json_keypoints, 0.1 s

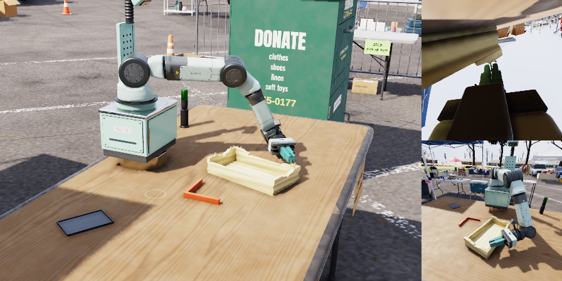R 587 90 84, 58 -81 -11, 81 58 0, 6. Camera 987 -1631 770, -37 87 -34, 92 39 2
{"arm": {"points": [517.6, 187.1, 96.2, 576.4, 82.5, 83.6, 597.7, 97.7, 83.6]}}

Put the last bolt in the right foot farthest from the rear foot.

{"arm": {"points": [517.6, 187.1, 93.3, 578.9, 84.3, 80.6, 595.2, 96.0, 80.6]}}
